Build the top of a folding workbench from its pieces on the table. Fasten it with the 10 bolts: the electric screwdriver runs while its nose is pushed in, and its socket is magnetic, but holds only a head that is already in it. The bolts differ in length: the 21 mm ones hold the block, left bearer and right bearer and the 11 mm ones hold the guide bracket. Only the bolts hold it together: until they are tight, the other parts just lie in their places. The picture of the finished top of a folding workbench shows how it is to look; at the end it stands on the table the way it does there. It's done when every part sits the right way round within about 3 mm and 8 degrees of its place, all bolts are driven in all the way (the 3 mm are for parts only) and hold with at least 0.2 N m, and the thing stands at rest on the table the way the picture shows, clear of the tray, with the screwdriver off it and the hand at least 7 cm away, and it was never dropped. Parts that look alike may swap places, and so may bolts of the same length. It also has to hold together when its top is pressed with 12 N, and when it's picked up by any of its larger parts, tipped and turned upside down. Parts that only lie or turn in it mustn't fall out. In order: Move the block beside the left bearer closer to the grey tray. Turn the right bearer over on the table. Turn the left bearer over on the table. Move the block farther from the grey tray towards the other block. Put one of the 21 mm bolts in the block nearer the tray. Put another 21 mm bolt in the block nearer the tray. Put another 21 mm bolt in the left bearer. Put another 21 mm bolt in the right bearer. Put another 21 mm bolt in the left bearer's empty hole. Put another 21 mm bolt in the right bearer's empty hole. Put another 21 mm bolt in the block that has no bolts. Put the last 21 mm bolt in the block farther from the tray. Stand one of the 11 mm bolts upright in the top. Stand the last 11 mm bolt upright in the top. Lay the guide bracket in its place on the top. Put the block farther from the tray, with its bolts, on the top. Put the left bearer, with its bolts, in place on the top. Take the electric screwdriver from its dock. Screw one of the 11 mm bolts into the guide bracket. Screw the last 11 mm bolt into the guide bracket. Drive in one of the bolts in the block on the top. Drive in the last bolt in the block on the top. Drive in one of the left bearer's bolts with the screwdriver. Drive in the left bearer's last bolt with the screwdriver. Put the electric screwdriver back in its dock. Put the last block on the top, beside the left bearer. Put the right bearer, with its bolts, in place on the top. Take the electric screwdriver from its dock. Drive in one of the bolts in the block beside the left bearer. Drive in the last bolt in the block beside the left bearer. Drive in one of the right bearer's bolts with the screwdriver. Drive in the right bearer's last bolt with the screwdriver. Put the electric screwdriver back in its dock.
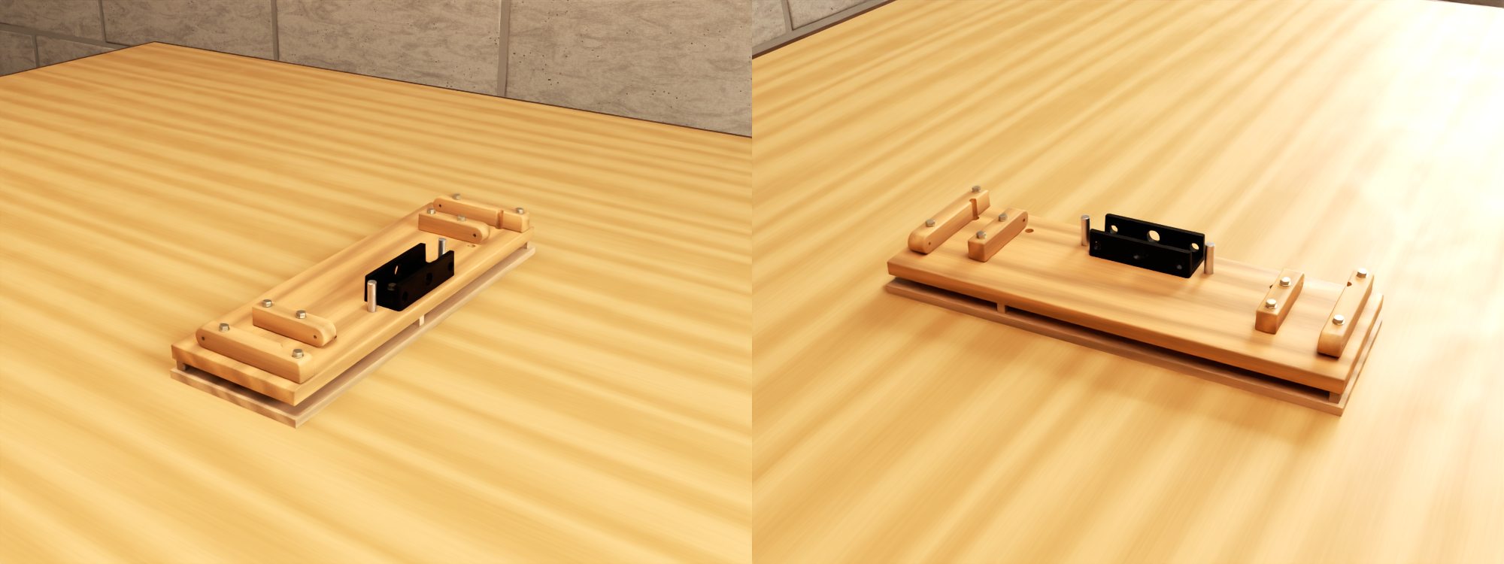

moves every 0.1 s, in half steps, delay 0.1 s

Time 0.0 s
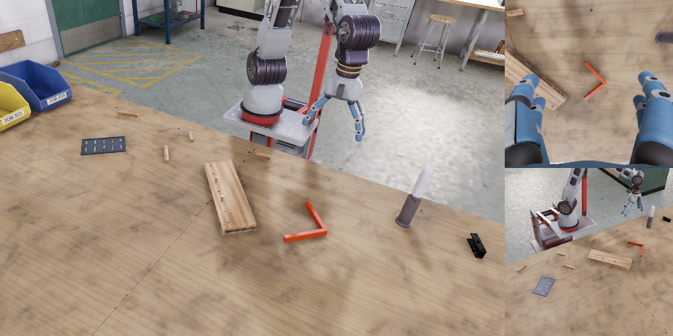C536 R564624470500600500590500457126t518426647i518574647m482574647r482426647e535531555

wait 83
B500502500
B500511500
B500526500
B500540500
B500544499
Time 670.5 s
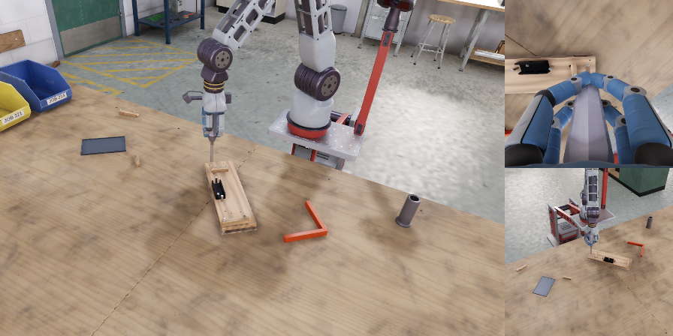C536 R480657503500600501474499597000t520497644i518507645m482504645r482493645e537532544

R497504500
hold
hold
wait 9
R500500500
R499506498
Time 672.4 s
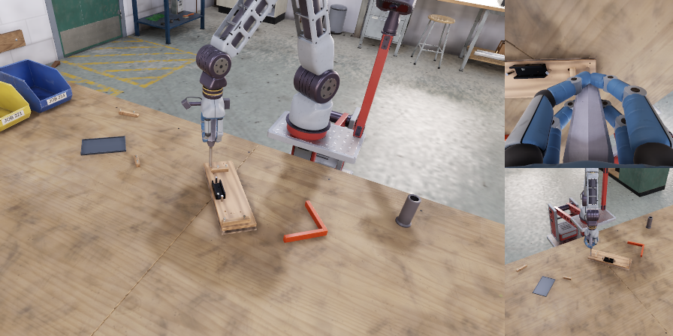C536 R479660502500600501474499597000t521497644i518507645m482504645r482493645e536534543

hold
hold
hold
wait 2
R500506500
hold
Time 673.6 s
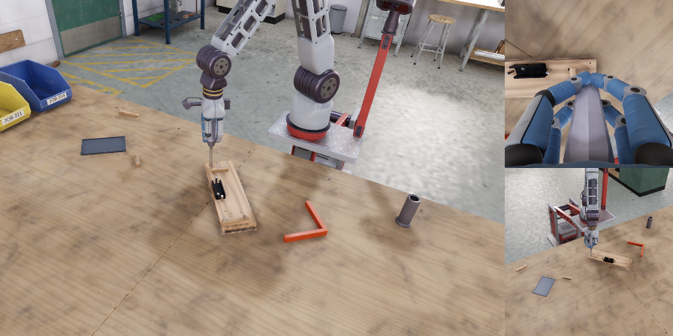C536 R479661502500600501474499597000t521497644i518507644m482503645r482493645e536534542

hold
hold
R500508500
hold
hold
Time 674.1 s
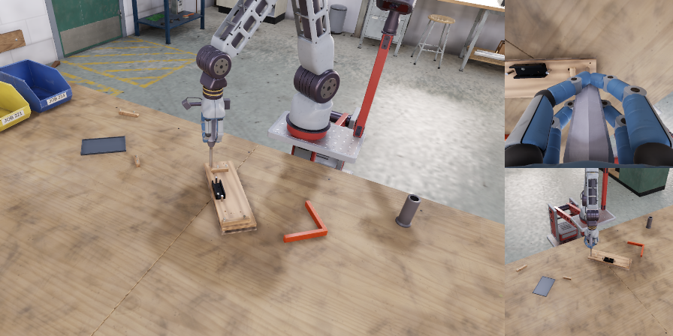C536 R479661502500600501474499597000t521497644i518507644m482503645r482493645e536534542

hold
hold
hold
hold
hold
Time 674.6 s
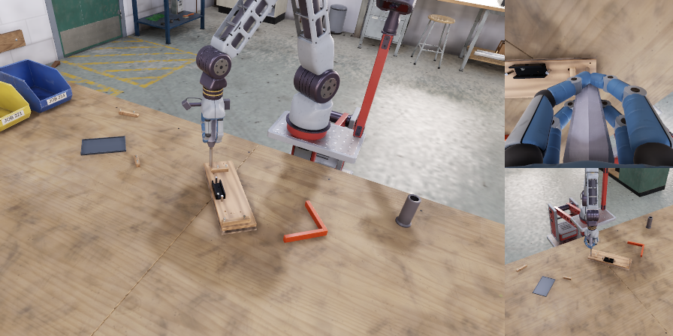C536 R479661502500600501474499597000t521497644i518507644m482503645r482493645e536534542

hold
hold
R501506502
hold
hold
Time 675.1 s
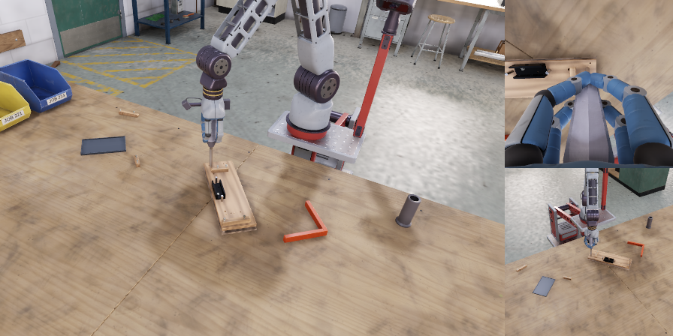C536 R479661502500600501474499597000t521497644i518507644m482503645r482493645e536534542

hold
R500504500
R500500500
R502492499
R502478496
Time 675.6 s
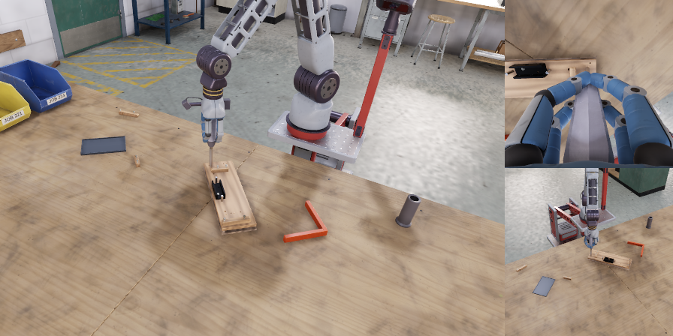C536 R479661502500600501474499597000t521497644i518507644m482503645r482493645e536534542

R503466488500498500500
R506456475500494500500
R511458459497492500500
R520466441497490500500
R527476428500488500500
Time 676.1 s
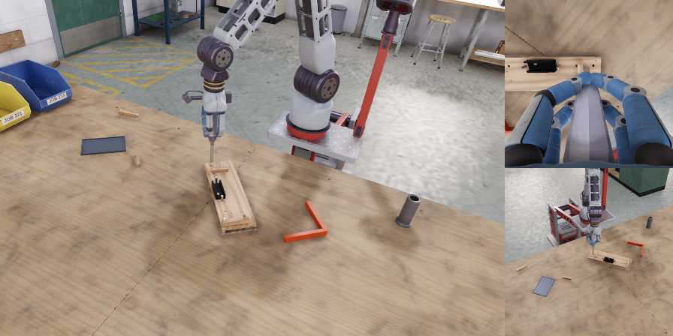C536 R480652497500600501471499596000t521497644i518507645m482503645r482493645e540533543

R528488419500486500500
R525498422500488500500
R522504437500490500500
R518506455500492500500
R510506474500494500500
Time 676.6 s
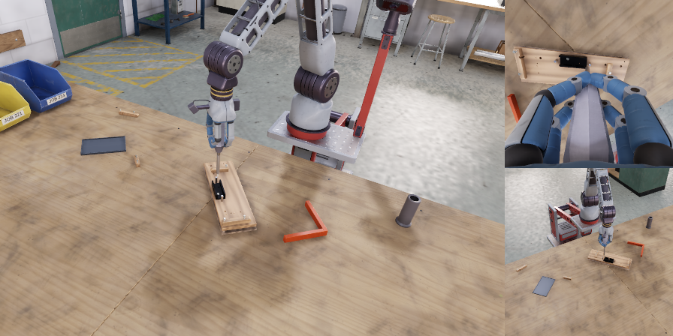C536 R487650477499600501460498592000t521497644i518507645m482503645r482493645e540535534

R504504486
hold
hold
R500498500
hold
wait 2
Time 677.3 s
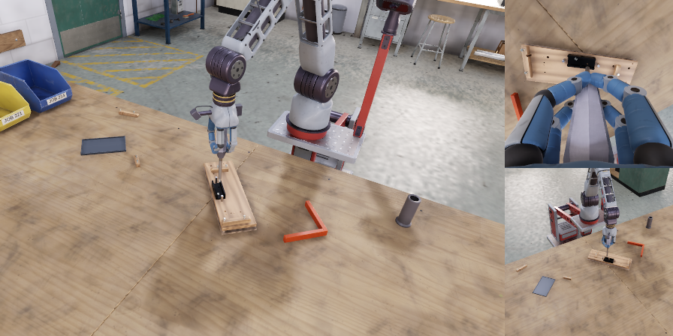C536 R488651474499600501458498591000t521497644i518507645m482503645r482493645e540536533

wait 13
R499500498
R496504498500500497500
R493510498501500494500
R490516497502500493500
R492516496
R494514499
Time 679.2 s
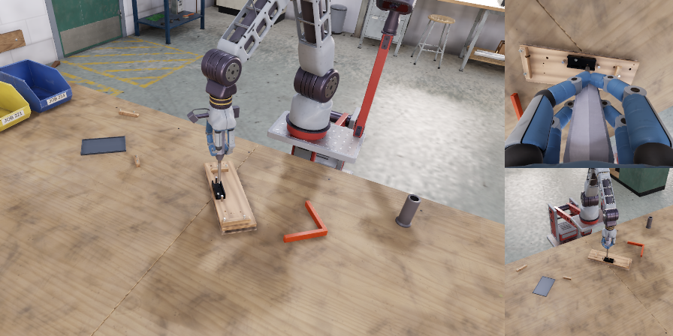C536 R487653474503600502458499591000t521497644i518507645m482503645r482493645e537537531

R498506501500500500500
hold
hold
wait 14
R502500499
hold
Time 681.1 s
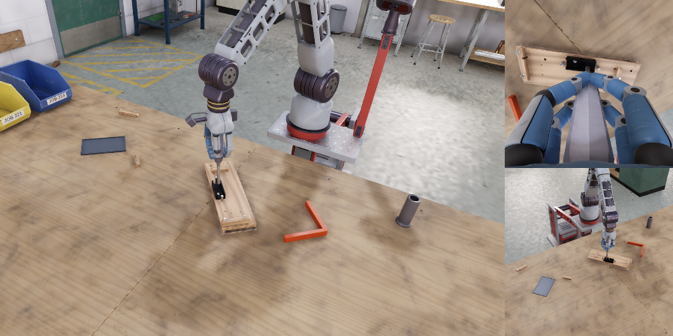C536 R486656474503600503458499591000t521497644i518507645m482503645r482493645e536538530

R502500499
hold
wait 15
R500500500
R500504500
R500508500e500512500
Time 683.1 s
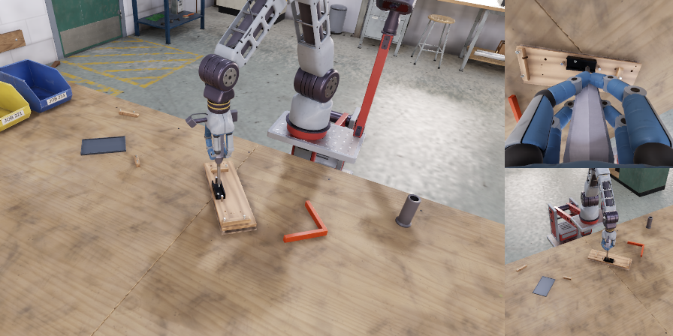C536 R487656473503600503458499591000t521497644i518507645m482503645r482493645e536538529

R500506500
hold
hold
R500500500
hold
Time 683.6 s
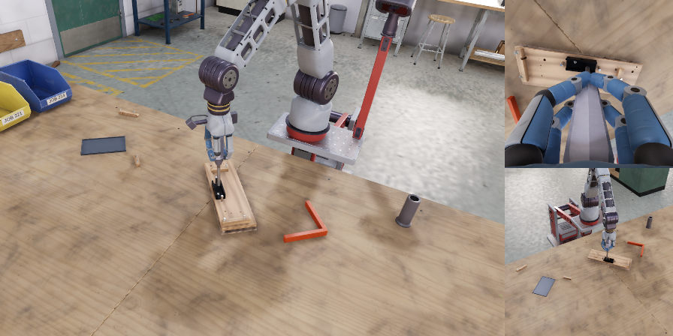C536 R487657473503600503458499591000t521497644i518507645m482503645r482493645e536540529

hold
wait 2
R500502500
R500506500
Re500510500
hold
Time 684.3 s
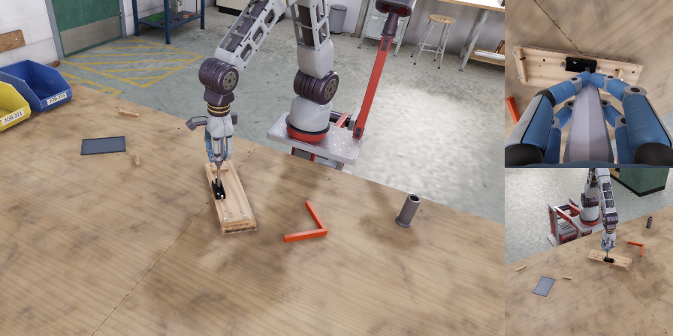C536 R487658474503600503458499591000t521497644i518507645m482503645r482493645e536540529

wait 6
R500504500
hold
R500506500
hold
hold
R500506500
